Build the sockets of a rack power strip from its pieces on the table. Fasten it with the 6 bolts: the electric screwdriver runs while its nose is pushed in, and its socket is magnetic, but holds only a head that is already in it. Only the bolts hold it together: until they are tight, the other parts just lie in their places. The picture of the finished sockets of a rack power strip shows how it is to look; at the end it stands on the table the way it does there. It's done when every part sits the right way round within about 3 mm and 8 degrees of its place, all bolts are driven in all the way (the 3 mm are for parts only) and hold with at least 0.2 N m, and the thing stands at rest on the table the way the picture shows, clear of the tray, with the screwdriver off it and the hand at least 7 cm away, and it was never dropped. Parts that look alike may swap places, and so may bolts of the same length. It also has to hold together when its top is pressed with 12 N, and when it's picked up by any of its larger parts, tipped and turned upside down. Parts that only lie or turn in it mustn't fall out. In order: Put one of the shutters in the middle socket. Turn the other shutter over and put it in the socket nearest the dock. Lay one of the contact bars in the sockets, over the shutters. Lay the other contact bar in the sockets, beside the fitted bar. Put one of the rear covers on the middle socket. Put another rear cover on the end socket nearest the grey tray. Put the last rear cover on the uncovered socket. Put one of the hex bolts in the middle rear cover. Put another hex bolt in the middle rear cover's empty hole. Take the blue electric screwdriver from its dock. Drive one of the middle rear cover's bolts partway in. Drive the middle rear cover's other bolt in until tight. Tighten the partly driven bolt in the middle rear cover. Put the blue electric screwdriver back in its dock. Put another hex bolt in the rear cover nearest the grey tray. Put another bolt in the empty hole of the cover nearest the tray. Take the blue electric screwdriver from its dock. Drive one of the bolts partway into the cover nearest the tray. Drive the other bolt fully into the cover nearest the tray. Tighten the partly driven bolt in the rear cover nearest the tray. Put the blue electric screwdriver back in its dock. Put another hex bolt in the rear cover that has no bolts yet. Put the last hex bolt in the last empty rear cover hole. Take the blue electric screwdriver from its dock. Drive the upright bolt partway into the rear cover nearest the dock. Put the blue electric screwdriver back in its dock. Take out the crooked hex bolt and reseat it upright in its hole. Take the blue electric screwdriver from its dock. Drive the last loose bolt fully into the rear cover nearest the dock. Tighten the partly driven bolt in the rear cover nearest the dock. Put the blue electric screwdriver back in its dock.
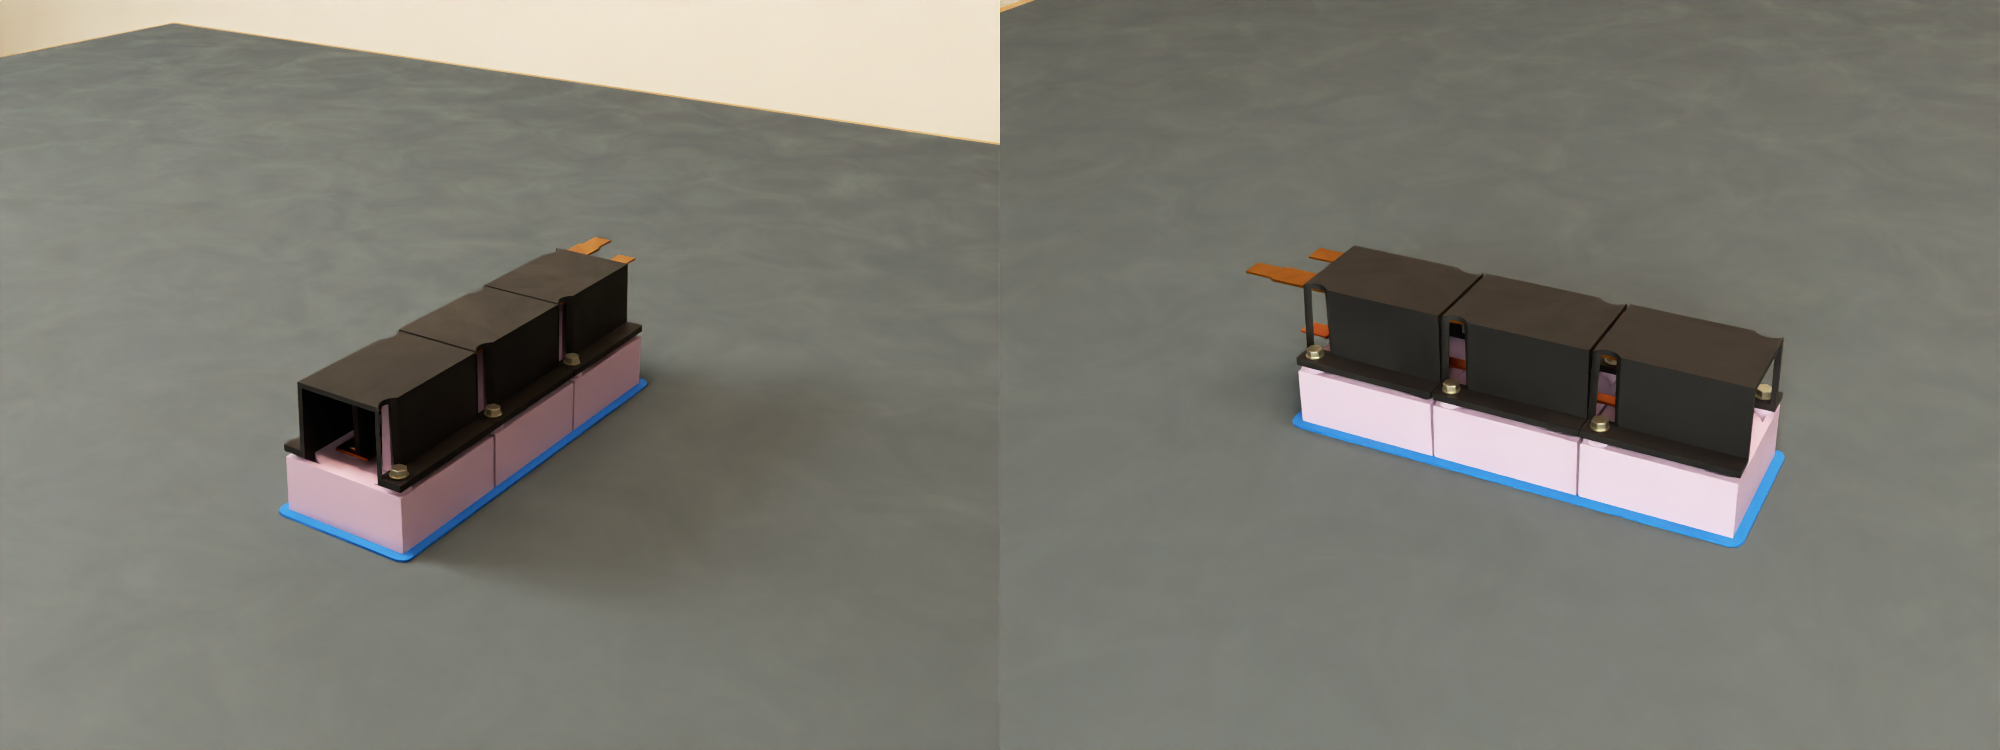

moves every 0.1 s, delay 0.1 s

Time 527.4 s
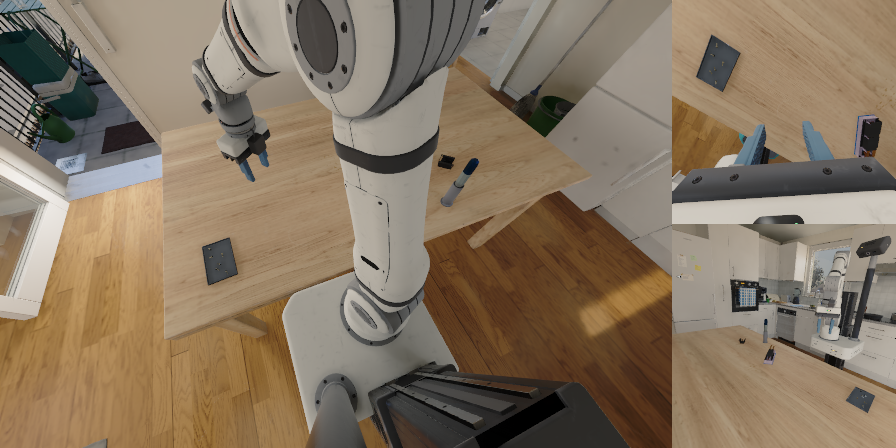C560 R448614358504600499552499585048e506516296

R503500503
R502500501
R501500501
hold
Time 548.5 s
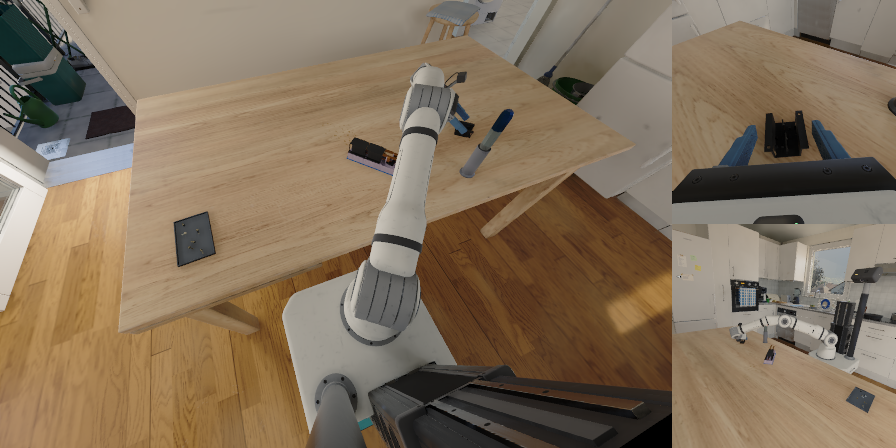C560 R620637436576557468460502408072e549580369

R506506497
R504504498
hold
hold
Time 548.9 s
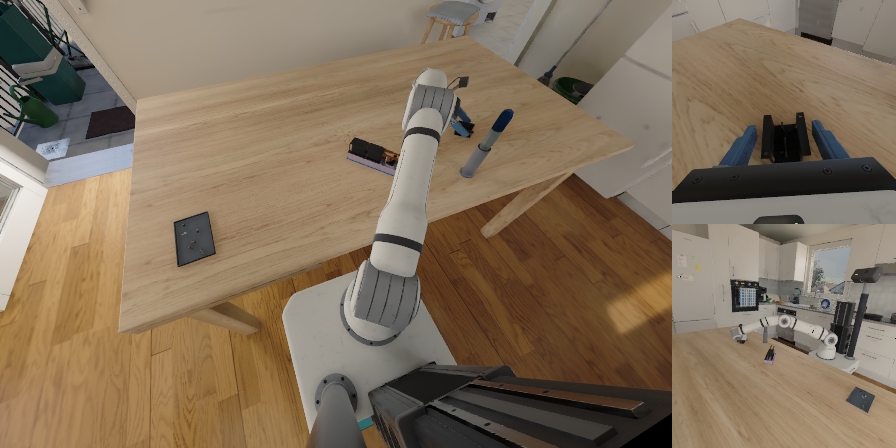C560 R622639435576557469461501408072e550580369

R500500500500500500495
R500500500
hold
R500499500500500500495
hold
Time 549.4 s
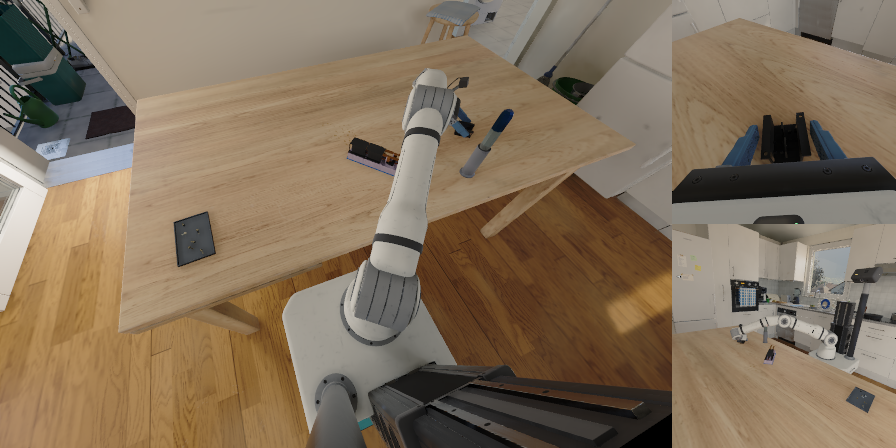C560 R622639435576557469461501408067e550580369

R500500500500500500495
hold
R500500500500500500495
hold
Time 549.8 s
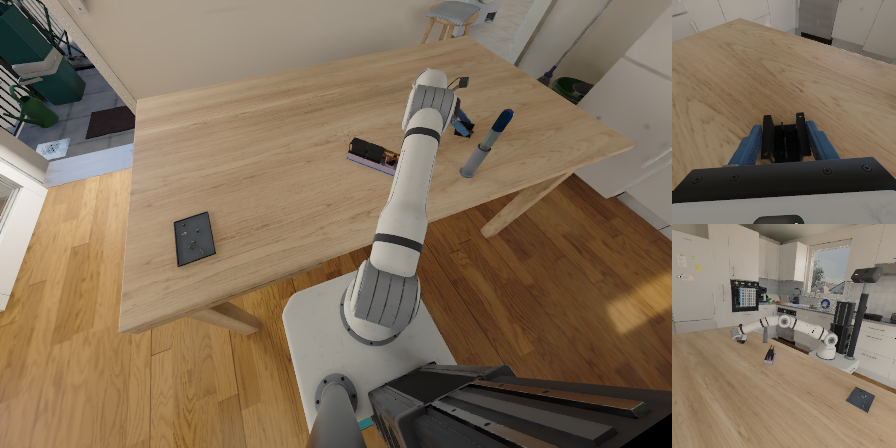C560 R622639435576557469461501408057e550580369

R500500499500500500495
hold
hold
R500500500
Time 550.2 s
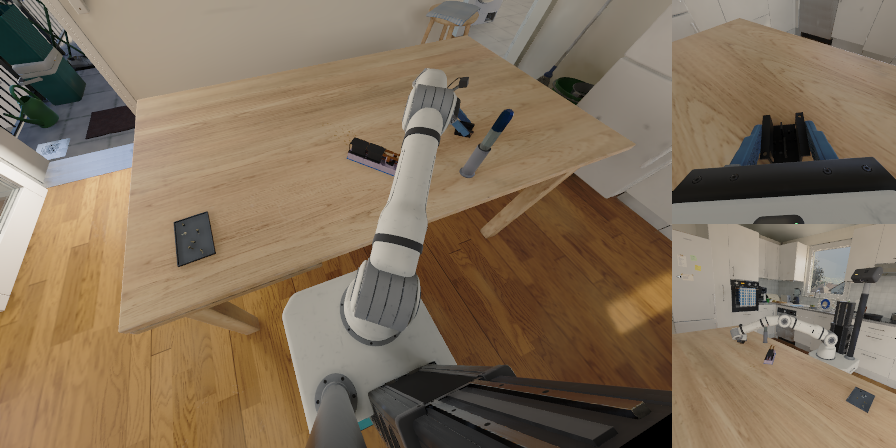C560 R622639435576557469461501408054e550580369

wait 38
R500499500
R500497500
R499494500
R498491499501500501500
R495488498502501503500
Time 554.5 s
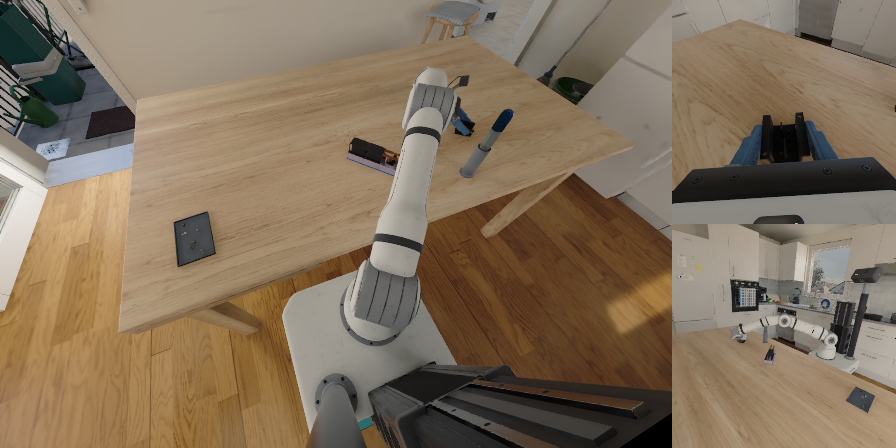C560 R622638435576557469461501408054e550580369

R489486496504502507500
R481487495507502512500
R472490492510503517500
R466493490512503520500
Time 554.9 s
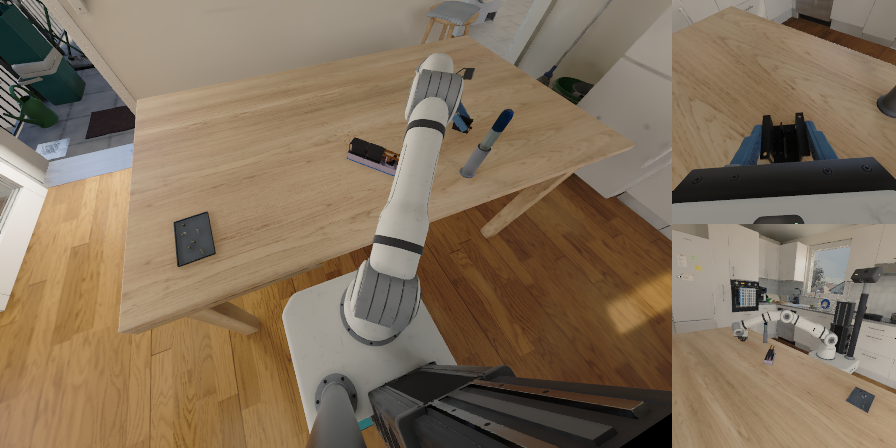C560 R616633433567569472459504409054e549571366

R462495490512504522500
R460495491513504524500
R460497492513504524500
R459498491514504524500
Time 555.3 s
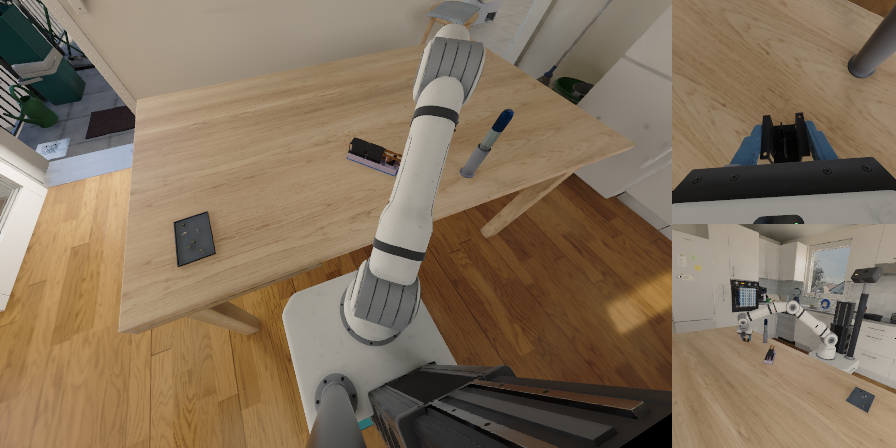C560 R600631429540590484452506412054e547555356

R459500492514504524500
R459500492513504524500
R459502492513504524500
R458503491513504524500
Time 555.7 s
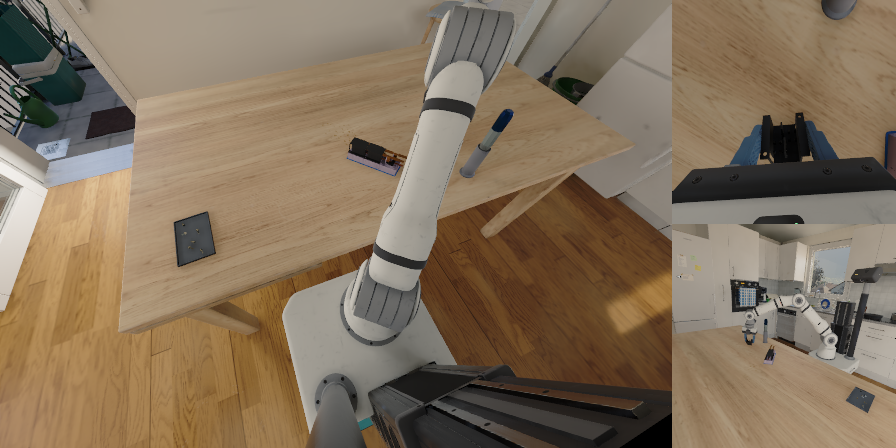C560 R583632425508600501445505416054e546542345

R459503491514504524500
R460504491514504524500
R462507492513503523500
R465509493512503521500
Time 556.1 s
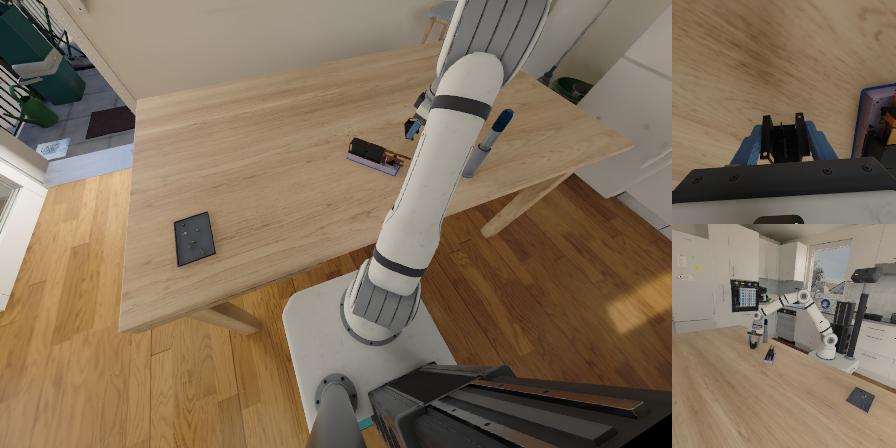C560 R566634422475594521439502420054e546534336

R472510495509503517500
R481512496507502512500
R490513497504501507500
R496512498
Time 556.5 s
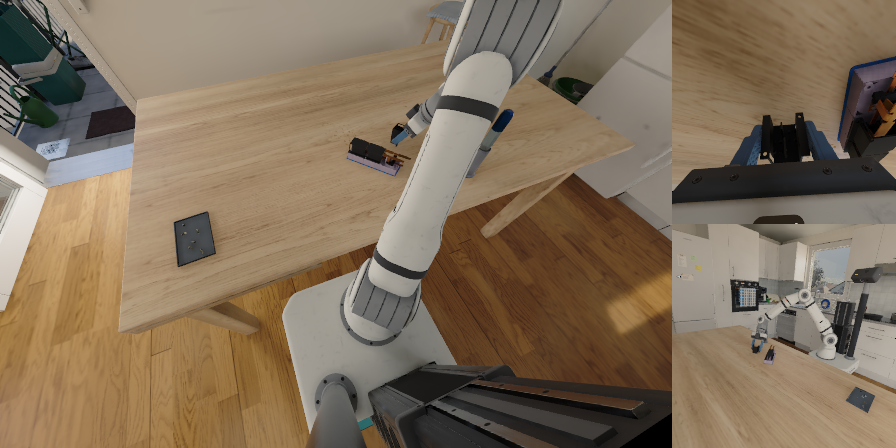C560 R556639419457584534437498423054e547533333

R499509499500500501500
R500506500
R500503500
R500504500
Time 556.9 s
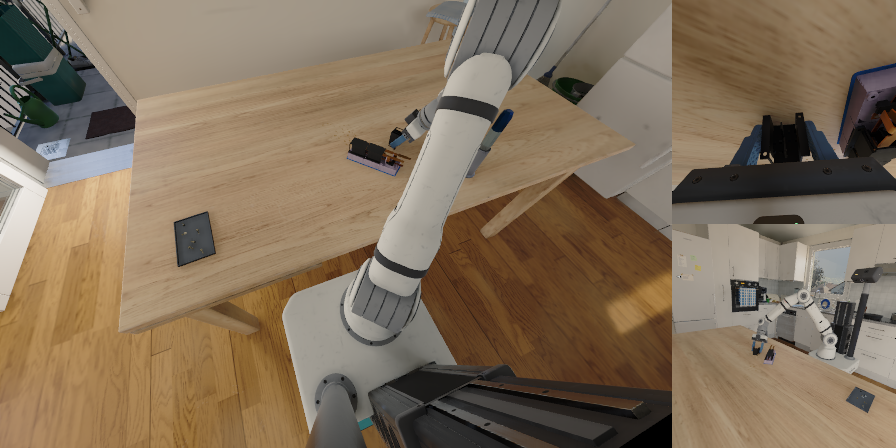C560 R555642419455583534437497423054e548534335

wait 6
R500504500500500499518
hold
hold
hold
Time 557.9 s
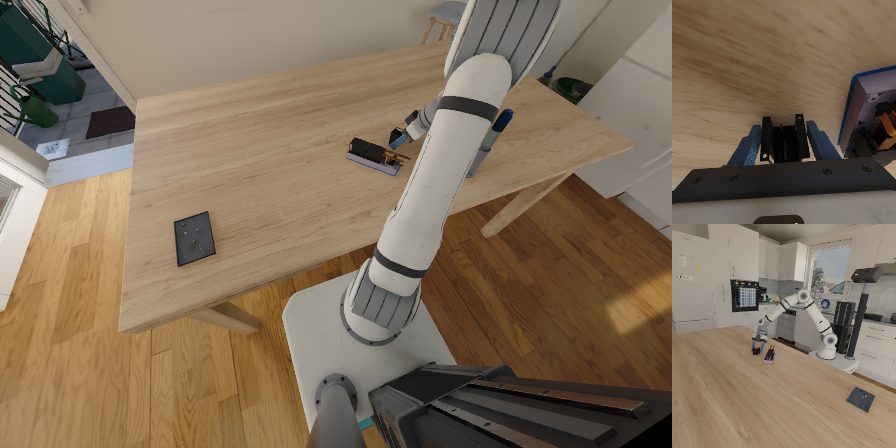C560 R555642419455583534437498423063e548534335

hold
hold
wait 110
R500499500
R501497499
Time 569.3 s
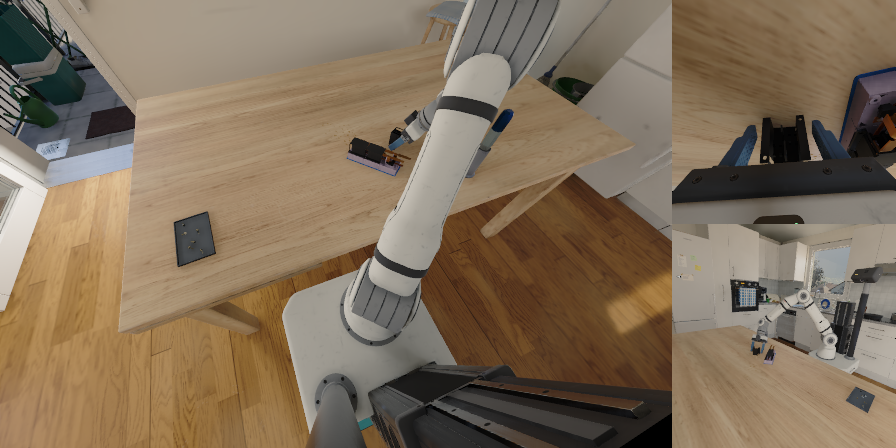C560 R555643419456583534437498423072e548534335

R503492498
R505486496
R507480495
R508476493
